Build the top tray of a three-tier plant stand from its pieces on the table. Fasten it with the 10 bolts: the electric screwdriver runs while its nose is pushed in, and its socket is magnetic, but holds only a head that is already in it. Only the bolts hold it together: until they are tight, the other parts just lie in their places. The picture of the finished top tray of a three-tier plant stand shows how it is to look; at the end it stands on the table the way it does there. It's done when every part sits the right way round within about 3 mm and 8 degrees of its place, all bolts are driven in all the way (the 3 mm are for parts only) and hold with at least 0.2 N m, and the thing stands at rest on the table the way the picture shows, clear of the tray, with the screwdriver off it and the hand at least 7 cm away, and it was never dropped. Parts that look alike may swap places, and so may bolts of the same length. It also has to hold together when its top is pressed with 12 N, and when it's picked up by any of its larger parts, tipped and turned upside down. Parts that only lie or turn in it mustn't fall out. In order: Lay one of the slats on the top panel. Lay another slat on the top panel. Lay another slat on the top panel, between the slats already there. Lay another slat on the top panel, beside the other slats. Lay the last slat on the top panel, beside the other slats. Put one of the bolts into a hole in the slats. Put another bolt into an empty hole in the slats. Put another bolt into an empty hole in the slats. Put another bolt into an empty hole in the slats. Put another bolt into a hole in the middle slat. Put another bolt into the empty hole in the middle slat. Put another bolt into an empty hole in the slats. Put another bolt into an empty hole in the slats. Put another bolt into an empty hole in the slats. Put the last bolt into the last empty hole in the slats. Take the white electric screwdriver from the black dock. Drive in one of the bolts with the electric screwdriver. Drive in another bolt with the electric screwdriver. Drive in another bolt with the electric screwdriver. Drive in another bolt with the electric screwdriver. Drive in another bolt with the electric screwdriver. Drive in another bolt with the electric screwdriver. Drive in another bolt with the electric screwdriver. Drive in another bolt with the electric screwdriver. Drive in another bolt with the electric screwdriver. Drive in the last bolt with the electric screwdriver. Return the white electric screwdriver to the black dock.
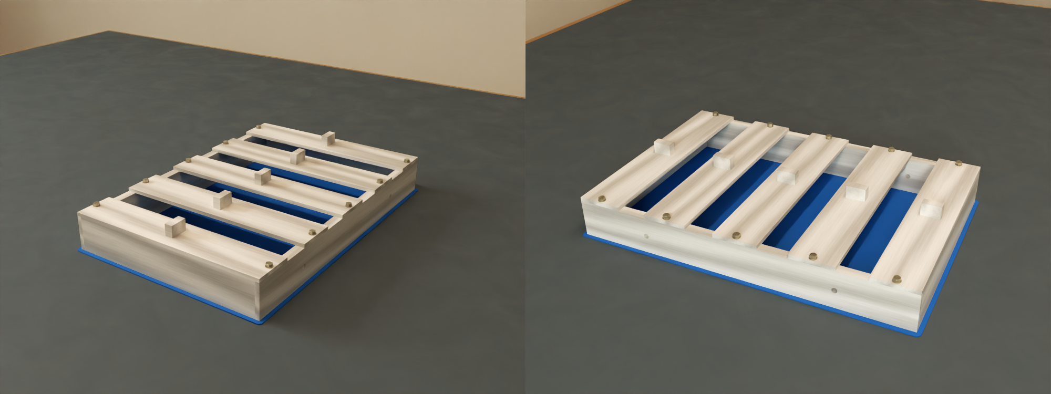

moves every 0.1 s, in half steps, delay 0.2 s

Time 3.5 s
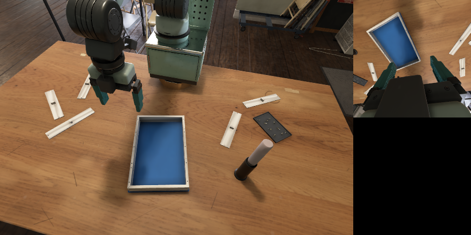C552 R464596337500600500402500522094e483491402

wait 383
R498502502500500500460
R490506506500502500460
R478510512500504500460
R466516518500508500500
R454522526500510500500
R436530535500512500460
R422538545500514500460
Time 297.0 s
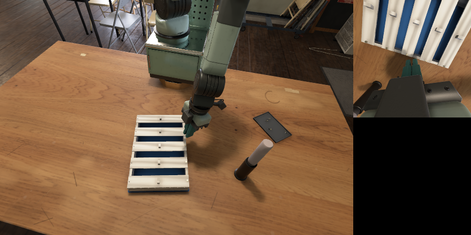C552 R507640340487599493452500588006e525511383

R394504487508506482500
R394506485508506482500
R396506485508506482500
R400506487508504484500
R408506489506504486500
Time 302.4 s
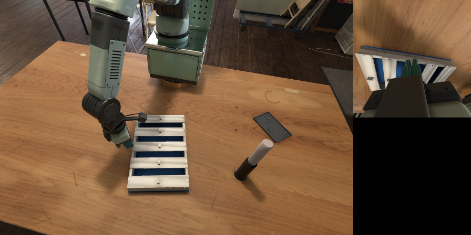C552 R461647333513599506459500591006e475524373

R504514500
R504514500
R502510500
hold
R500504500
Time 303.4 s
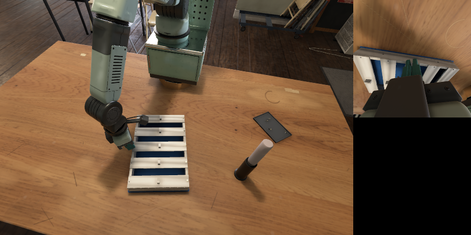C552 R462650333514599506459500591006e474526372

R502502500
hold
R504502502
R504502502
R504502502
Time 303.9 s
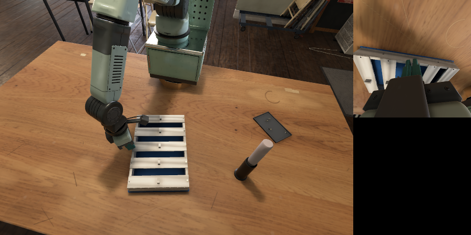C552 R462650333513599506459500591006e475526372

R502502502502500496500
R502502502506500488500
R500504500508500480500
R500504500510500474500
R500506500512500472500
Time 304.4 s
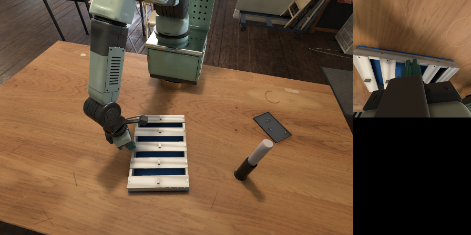C552 R463651333520597509459500591006e471528372

R498504500512500472500
R498504500510500478500
hold
hold
R500500500500500500500
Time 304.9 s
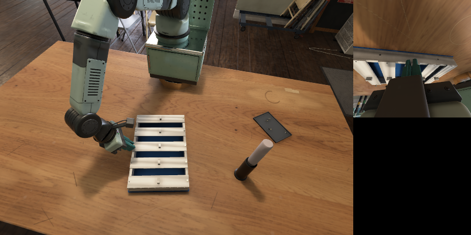C552 R462652333539590517459500591006e462537372

hold
hold
hold
R500500500500500500514
R500500500500500500505
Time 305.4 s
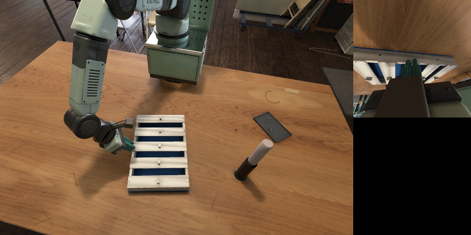C552 R462652333539590517459500591006e462537372

hold
hold
R500500500
hold
hold
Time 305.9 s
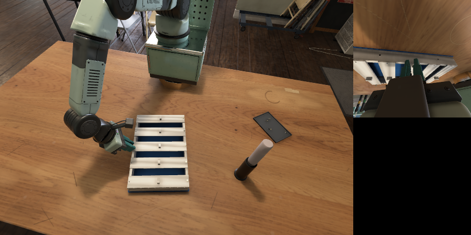C552 R462652333539590517459500591011e462537372

hold
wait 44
R500496500
R500488500
R508476504500502502489
R526466508500504502500
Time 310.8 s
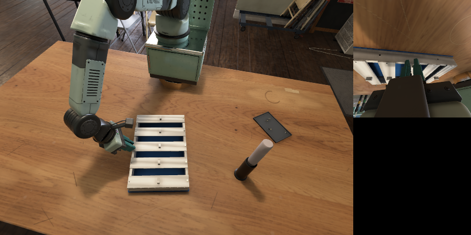C552 R462651333539590517459500591011e462536372

R552464514498506504500e540444510
R578466519498510506500
R596468525498512508500
R600468529498514508500
R602468529496514508500
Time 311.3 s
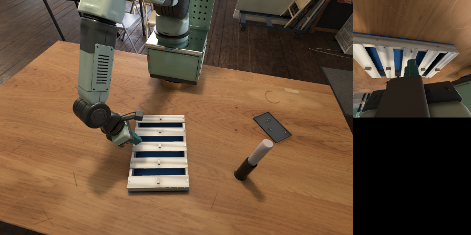C552 R477642338536592513466500594000e472522375

R602470529498514508500
R604472529498514508500
R604476531498514508500
R604478531498514510500
R608482531498514510500
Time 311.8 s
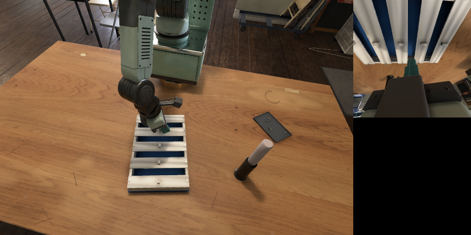C552 R500635345531595507477500597000e489508381

R610486531498514510500
R604492529500514508500
R606494529500514508500
R606498529500514508500
R608504531500514510500
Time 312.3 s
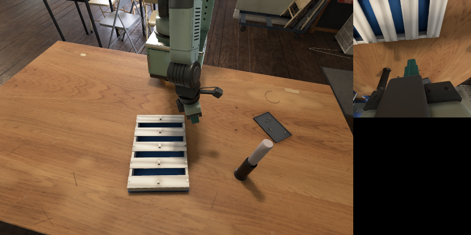C552 R530632353523597502490500600000e510502388

R606510531500514510500
R604516531500514510500
R606520531500514508500
R602524529500514508500
R604528531500514508500
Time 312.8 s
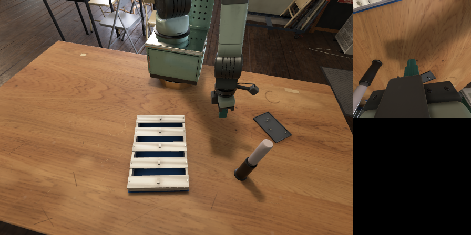C552 R557635361515599500503500600000e536504396

R604530531500514510500
R602532529500514510500
R602534529500514508500
R602536529500514508500
R596534529502514508500
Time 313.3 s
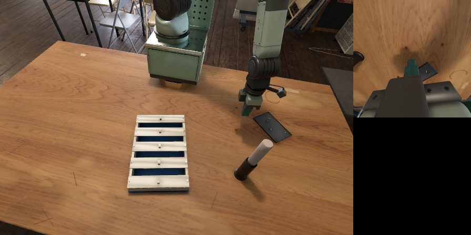C552 R581642369507600499514500599000e561515410

R588530529502512508500
R572524521500510506500
R558522518500508504500
R540520512
R520516506500502500500
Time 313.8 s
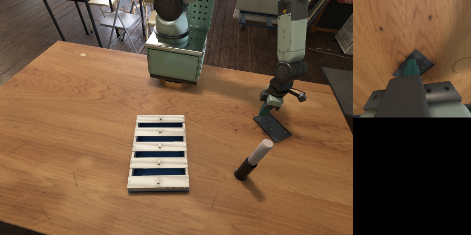C552 R604650376500600499525501597000e576529422

R508512502
hold
hold
hold
hold
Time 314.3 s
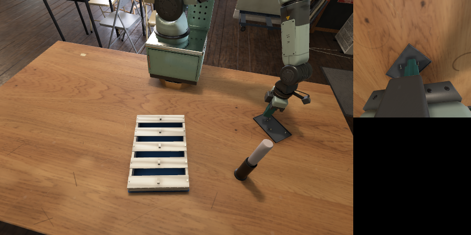C552 R607652377500600499526501597000e578532422

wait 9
R500502498
R504506498
R512514498
R520524496
R522530494
R516528494
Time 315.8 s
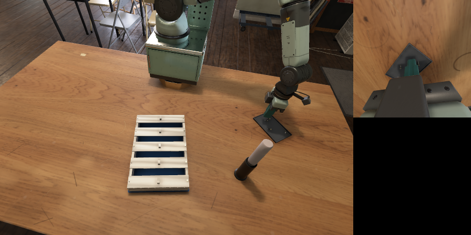C552 R609655376500600499526500597000e579535422

R510522498
R506514500
R502510500
hold
hold
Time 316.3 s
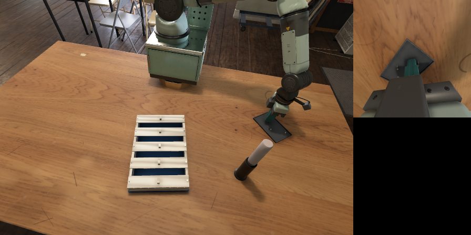C552 R611660375500600499526500597000e580540421

hold
hold
hold
R498504500
R496504498
R492504494
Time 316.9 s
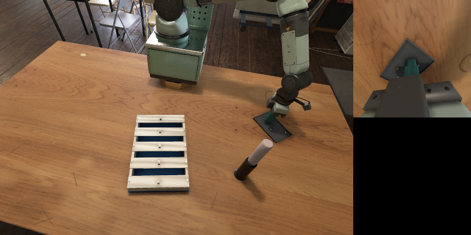C552 R611660375500600499526500596000e580540421

R492502494
R492502494
hold
hold
hold
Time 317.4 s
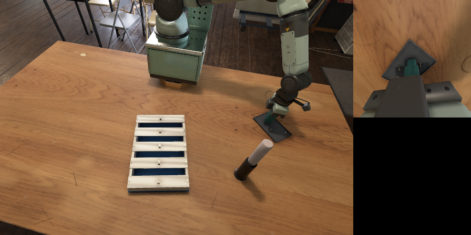C552 R610660374500600499526500597000e580540419

hold
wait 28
R500500502
R500494500
R498482500500500502514
R498462500502502508511
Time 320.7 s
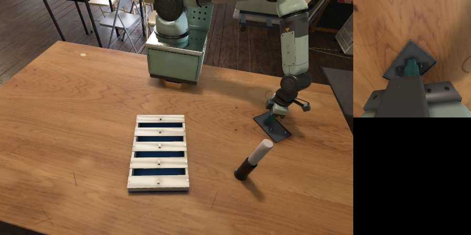C552 R610660374500600499526500597000e580540420

R498446502504504514500
R498442502508504522500
R496446504510506530500
R494470504510506534500
R494492504510506534500
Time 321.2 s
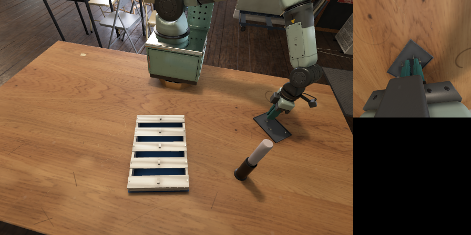C552 R609647375486599504529500596011e581538424

R492516504510506530500
R492528504510506526500
R494526504508504518500
R498518502504502512500
hold
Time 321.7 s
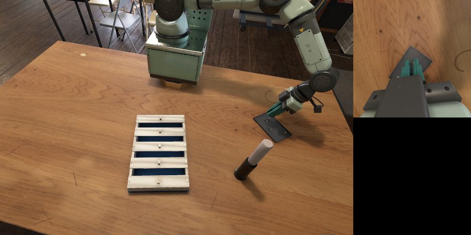C552 R607650375463592513534500594011e583554420

hold
hold
hold
hold
hold
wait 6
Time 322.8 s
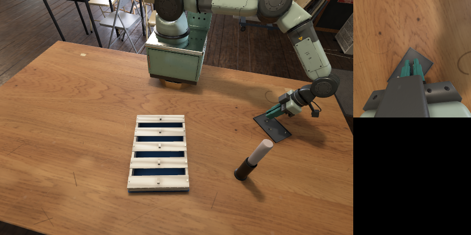C552 R608651376460591514534500594011e583556419

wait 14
R500504500502502502500
R500510500502504506500
R500518500504508512500
R502528500508512518500
R502532500508512518500
R500530500506510514500
R500522502504506508500
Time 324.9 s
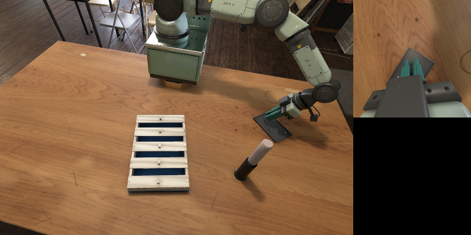C552 R608656376452585521541500591011e581571412

R498518502
R500512502
hold
hold
hold
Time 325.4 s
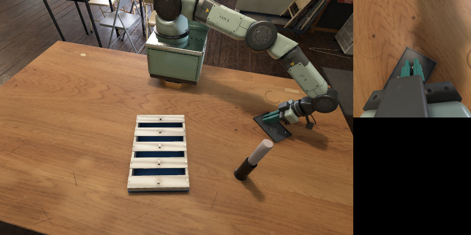C552 R608659376450583524543500590011e578579409

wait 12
R500502500500500500489
hold
hold
hold
hold
hold
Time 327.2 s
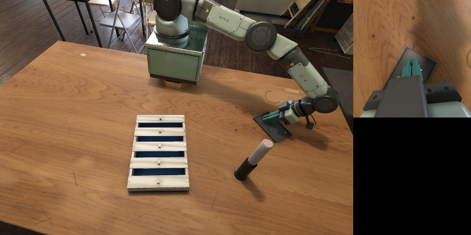C552 R608659376450583524543500590006e578580408

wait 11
R498496498
R498488498
R490474494498500498500
R478464488498498496500
R454462474496494492500
R430472465494492490500
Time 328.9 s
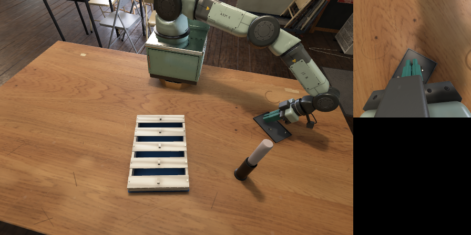C552 R605654374451584523543500591006e580571411

R414476457494492486500
R408478453494490484500
R404480449492490484500
R404482451492490484500e476430488
R402482449494490484500
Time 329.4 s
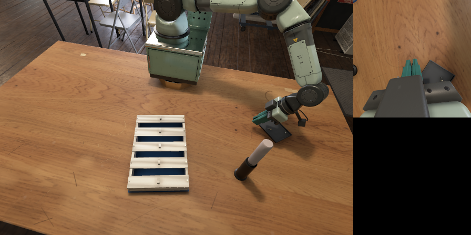C552 R582649362461591514535500594006e579547412

R402482449494490484500
R406482451494490484500
R404482451494490484500
R402482451494490484500
R402484451496490482500
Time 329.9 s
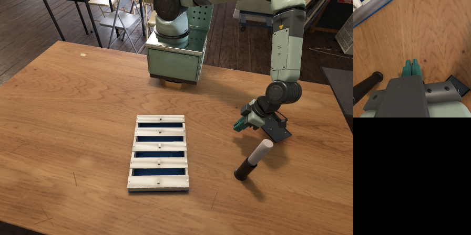C552 R558644349474596507526500596006e568531404

R404486451496490482500
R406488451496492482500
R406492453496492482500
R404494453496490482500
R402496453496490484500
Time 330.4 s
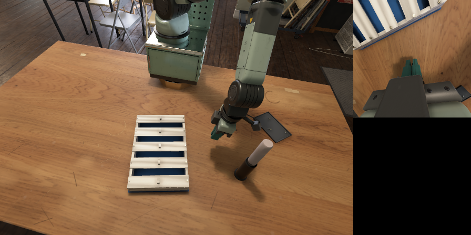C552 R533641337489599502518500598006e547521389

R406496453496490482500
R406498453498490482500
R404498451498490482500
R404500453498490482500
R404502453498490482500
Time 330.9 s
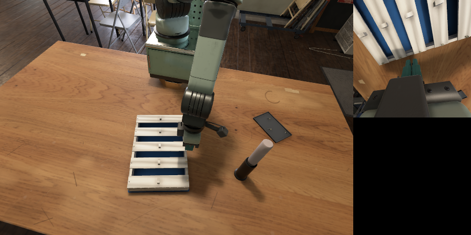C552 R509641324505600499509500600006e520519376

R402502453498490482500
R406504453500490482500
R402506453500492482500
R404508455500492482500
R406506455498490482500
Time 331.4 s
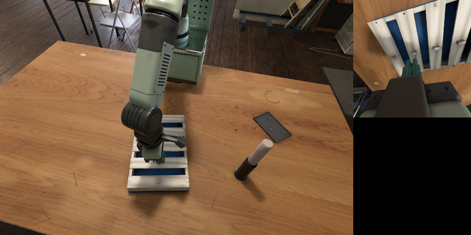C552 R484642312520598500501499600006e494527369

R406504457498490482500
R418506461500492484500
R430508467500494486500
R452514476500496490500
R466520484500498494500
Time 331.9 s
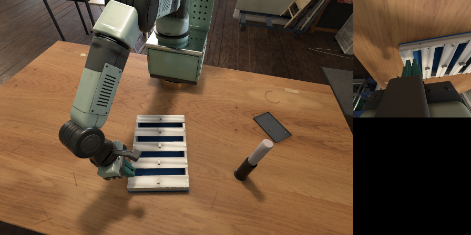C552 R465643303533594502494500600006e473545365

R486524490500498498500
R496522496
R500514498
hold
hold
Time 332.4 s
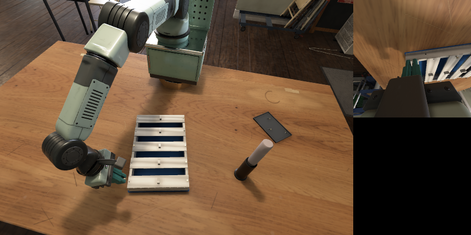C552 R460648300535594503493500600006e469554365

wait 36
R504504500
R510508500
R514512500
R512512500
R508512500
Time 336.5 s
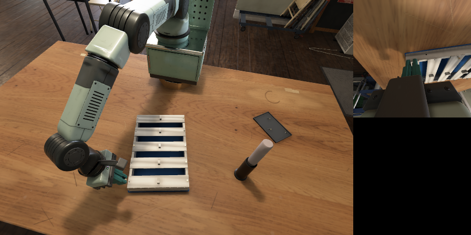C552 R462649300535594503493500600006e470555364

R506510500
hold
hold
hold
hold
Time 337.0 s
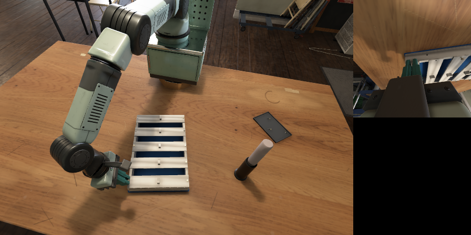C552 R463651301535594503493500600006e470555364

hold
hold
hold
R504502500
R506502500
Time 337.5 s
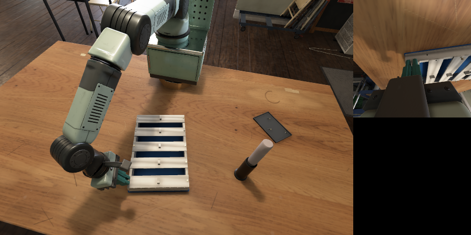C552 R463651301535594503493500600006e470555364

hold
R506502500
hold
R502502500500500494500
R500502500500500486500
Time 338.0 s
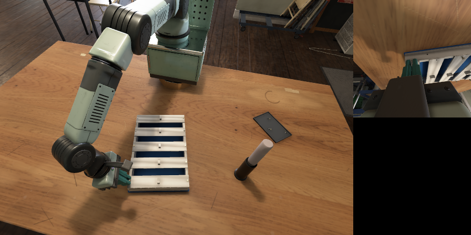C552 R464651301535594503493500600006e471555364

R500504500502500480500
R500502500502500478500
R500504500502500478500
R500504500502500478500
R500504500500500484500
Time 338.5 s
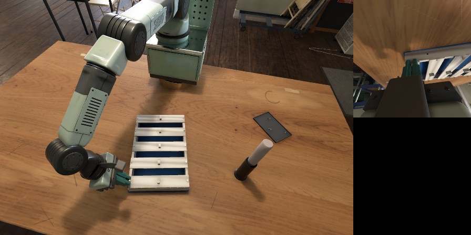C552 R464651301549587504493500600006e465564365

hold
R500500500500500498500
hold
hold
hold
